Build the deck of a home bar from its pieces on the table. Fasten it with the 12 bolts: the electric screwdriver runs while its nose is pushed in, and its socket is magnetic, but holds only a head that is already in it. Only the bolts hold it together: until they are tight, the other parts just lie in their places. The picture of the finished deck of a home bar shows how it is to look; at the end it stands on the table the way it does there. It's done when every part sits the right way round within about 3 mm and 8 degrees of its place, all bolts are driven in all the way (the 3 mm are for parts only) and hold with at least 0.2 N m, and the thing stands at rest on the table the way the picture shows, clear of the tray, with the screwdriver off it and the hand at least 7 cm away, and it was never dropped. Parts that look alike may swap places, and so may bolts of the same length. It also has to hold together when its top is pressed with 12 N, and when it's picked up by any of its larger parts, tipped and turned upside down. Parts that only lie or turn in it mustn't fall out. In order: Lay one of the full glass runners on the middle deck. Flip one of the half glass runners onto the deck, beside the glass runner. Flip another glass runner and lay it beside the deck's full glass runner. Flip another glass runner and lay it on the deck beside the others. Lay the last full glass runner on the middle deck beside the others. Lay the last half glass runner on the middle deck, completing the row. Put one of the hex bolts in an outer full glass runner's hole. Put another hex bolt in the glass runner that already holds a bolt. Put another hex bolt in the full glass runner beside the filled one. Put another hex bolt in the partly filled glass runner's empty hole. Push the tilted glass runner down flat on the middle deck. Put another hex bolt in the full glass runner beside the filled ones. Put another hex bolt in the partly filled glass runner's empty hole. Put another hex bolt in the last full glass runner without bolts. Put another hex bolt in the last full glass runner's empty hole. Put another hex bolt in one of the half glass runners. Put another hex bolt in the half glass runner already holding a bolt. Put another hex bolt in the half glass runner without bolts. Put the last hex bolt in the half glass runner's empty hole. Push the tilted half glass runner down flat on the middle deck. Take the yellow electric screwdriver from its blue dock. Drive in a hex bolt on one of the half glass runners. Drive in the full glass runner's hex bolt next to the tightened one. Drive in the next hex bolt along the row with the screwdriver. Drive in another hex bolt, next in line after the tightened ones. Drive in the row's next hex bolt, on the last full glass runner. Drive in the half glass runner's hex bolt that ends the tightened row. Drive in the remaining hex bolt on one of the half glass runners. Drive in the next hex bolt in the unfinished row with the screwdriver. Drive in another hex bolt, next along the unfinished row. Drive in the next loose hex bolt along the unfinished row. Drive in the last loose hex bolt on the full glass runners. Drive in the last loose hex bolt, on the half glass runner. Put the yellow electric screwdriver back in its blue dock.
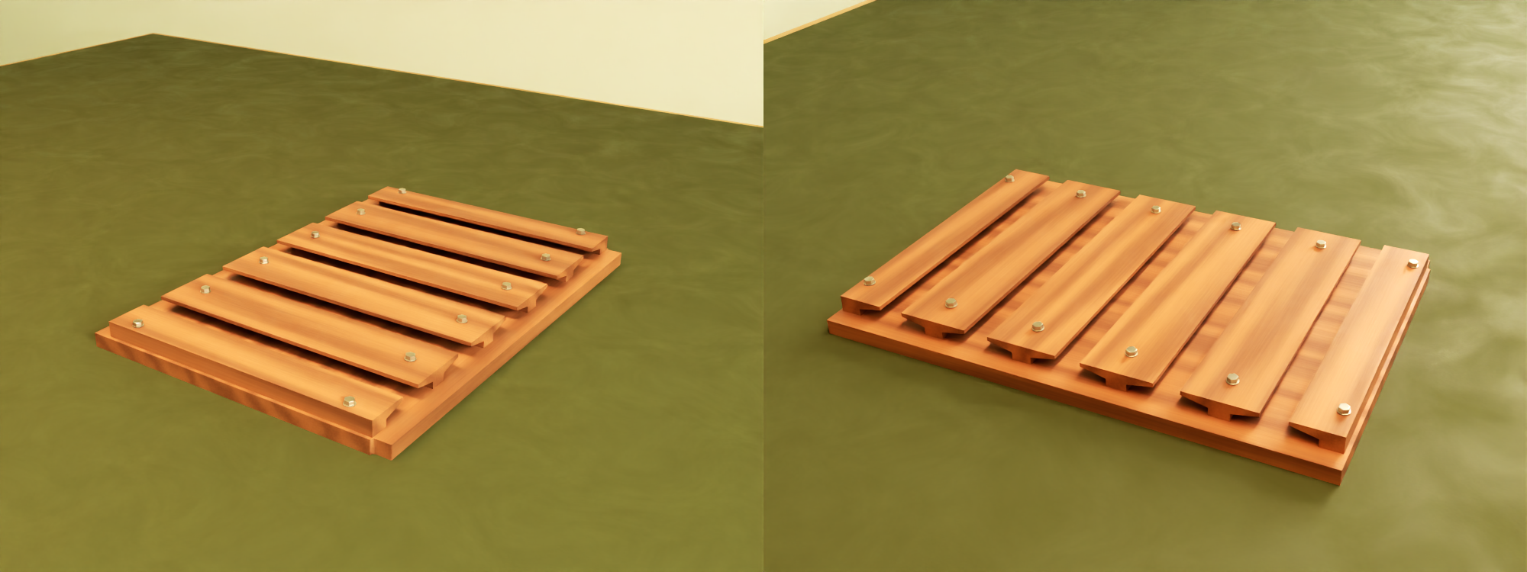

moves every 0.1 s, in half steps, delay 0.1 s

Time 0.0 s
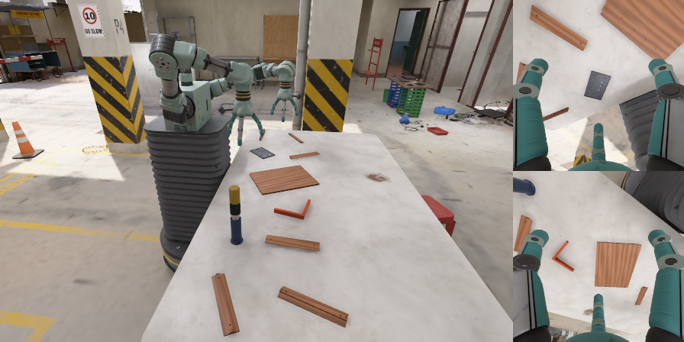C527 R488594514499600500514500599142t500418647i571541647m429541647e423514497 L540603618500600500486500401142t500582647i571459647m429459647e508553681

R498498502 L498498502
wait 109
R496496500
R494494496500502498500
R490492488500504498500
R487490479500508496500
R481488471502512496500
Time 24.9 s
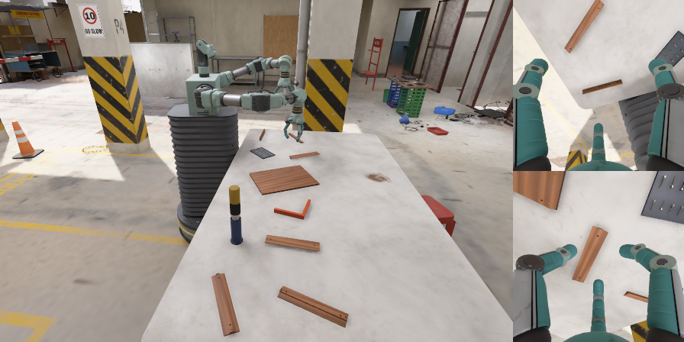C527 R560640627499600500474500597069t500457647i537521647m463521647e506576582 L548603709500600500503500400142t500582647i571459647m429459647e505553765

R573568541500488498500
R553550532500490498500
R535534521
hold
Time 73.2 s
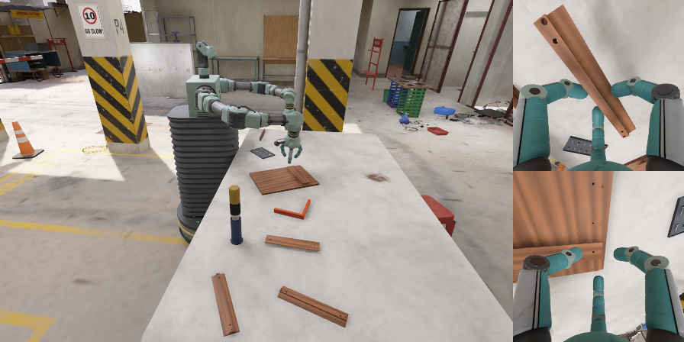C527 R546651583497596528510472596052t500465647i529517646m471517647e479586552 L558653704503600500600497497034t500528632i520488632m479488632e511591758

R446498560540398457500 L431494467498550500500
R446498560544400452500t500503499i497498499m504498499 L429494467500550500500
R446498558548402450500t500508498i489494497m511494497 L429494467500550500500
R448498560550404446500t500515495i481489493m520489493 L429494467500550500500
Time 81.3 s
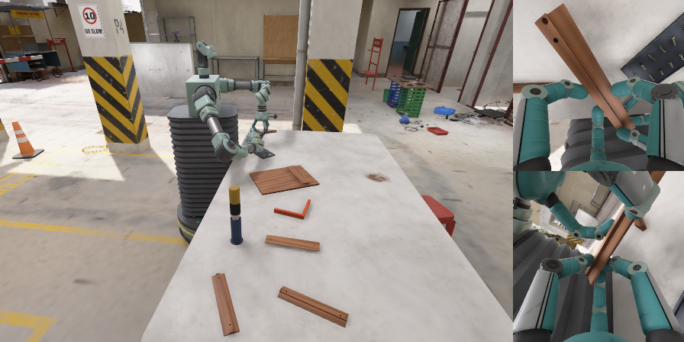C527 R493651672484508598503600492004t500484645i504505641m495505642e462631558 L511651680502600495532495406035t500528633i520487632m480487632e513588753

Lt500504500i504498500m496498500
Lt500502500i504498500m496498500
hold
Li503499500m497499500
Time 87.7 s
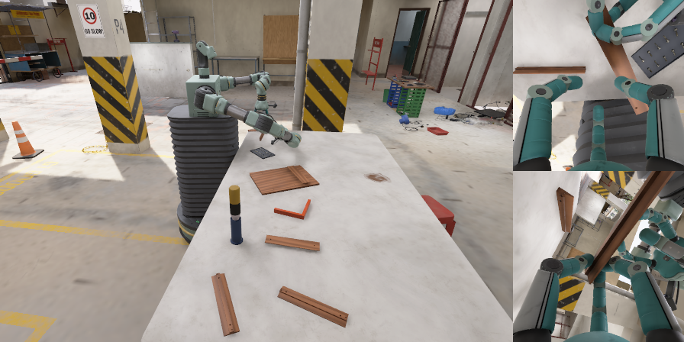C527 R530645685452499588500400499003t500484645i504505641m495505642e509608598 L510634686500600500532500405053t500534646i530483647m470483646e512574755

L501492464
hold
L498496492500502500500
L498496498
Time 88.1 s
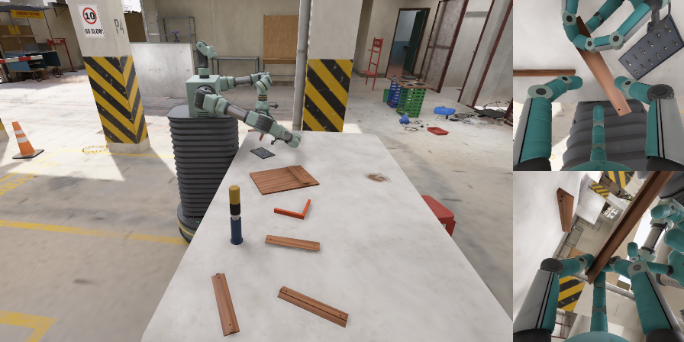C527 R530645685452499588500400499003t500484645i504505641m495505642e509608598 L511633680500600500532500405053t500534646i530483647m470483646e513574750

hold
hold
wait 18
L498502502
L498506502500500502500
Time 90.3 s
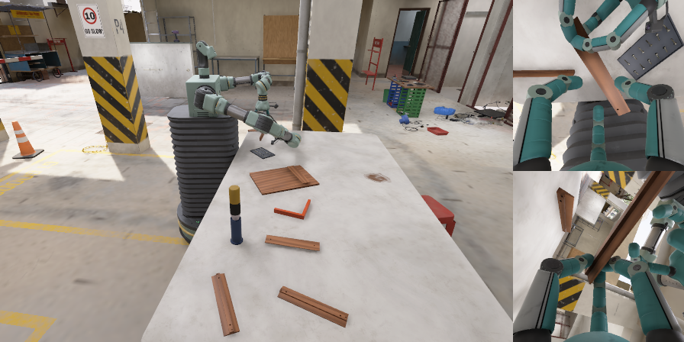C527 R530645685452499588500400499003t500484645i504505641m495505642e509608598 L511633680500600500531500405053t500534646i530483647m470483646e513574750

L500518500500498506500
L502528498500498510500
L502536498500498512500e502544500
Re502502508 L502540498500498512500
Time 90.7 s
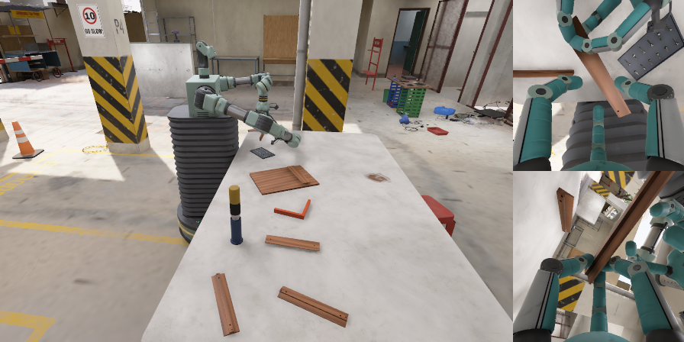C527 R530645685452499588500400499003t500484645i504505641m495505642e509608598 L511635680497600500532501405053t500534646i530483647m470483646e513575750

L500536500
R498496502500500502500 L500526500498500506500
L498520502
L496514502
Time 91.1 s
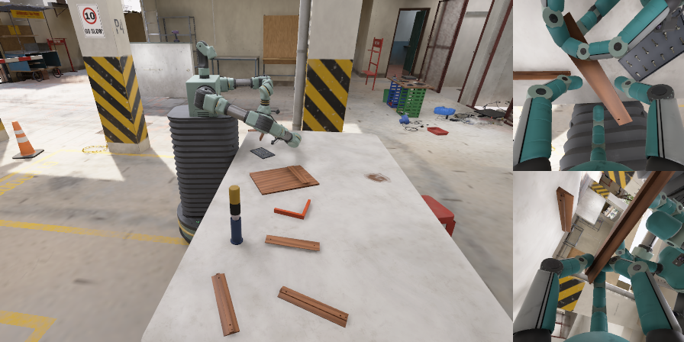C527 R530645685452499588500400499003t500484645i504505641m495505642e509608598 L512641679492600500533502406053t500534646i530483647m470483646e514581750

L496506502500500500500
hold
hold
L498498500
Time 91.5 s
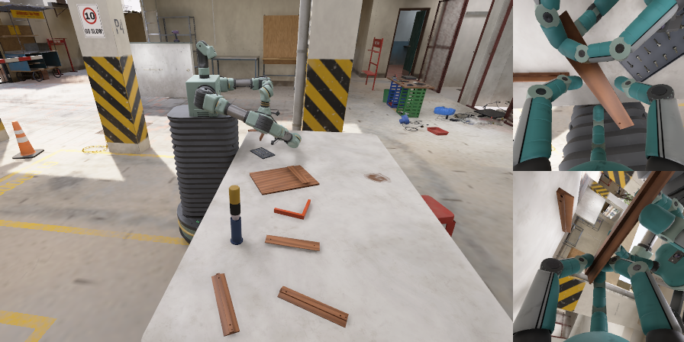C527 R530646685452499588501400499003t500484645i504505641m495505642e509608598 L511643679491600499532502405053t500534646i530483647m470483646e514582750

hold
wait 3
Lt500495500i495503500m505503500
Lt500489500i490506500m510506500
Lt500489500i490506500m510506500
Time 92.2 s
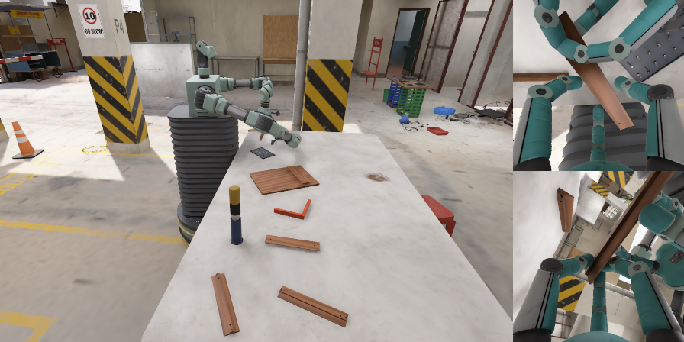C527 R530646685452499588501400499003t500484645i504505641m495505642e509608598 L511643679491600499533502405051t500533646i529483647m471483646e514582750

Lt500489500i490506500m510506500
Lt500498498i498502498m501502498
Lt500497497i498504497m501504497
hold
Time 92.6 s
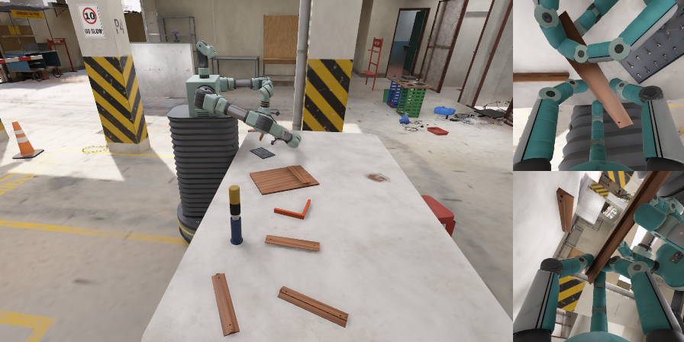C527 R530646685452499588501400499003t500484645i504505641m495505641e509608598 L511643679491600499532502405034t500527648i520486648m480486647e514582750

Lt500491498i497506498m503505499
Li497506499
Lt500492498
Li498506499m502505499
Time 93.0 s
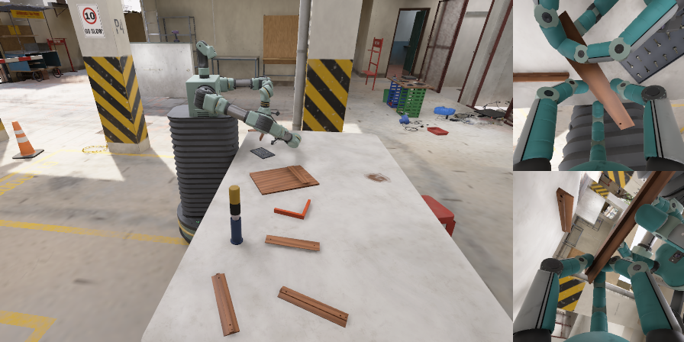C527 R530646685452499588501400499003t500484645i504505641m495505641e509608598 L511643679491600499533502405034t500527647i520487646m480487646e514582750

hold
hold
hold
Lm501506499
Li499506499
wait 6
Rt500510495i493494495m508494494
Rt500502499i498499499m502499499
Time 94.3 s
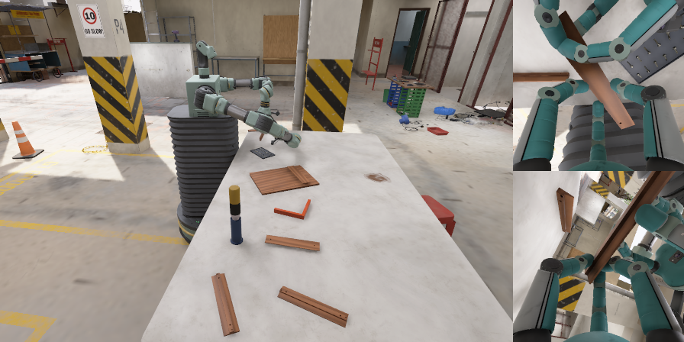C527 R530646685452499588501400499003t500484645i504505641m495505641e509608598 L511643679491600499533502405034t500528647i520487646m480488646e514582750

Rt500499500i501500500m499500500
Rt500498500i502501500m498501500
hold
hold
Rt500496500i506503501m494503501 Lt500491497
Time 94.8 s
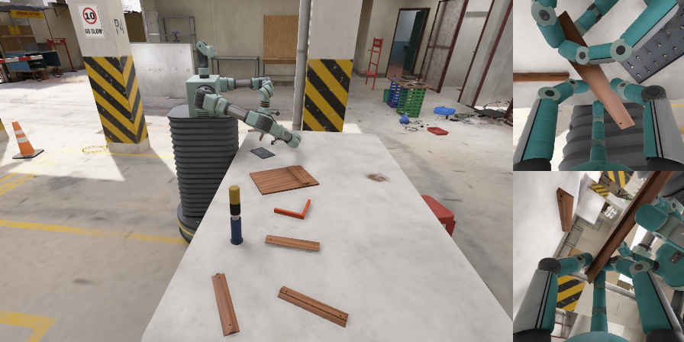C527 R530646685452499588501400499008t500482645i506507641m493506642e509608598 L511643679491600499533502405034t500528647i520487646m480488646e514582750

Rt500493500i510504503m490505503
Rt500494501i512505504m489505504
Rt500498501i509503504m491504503
Rt500497501i509504503m491504502
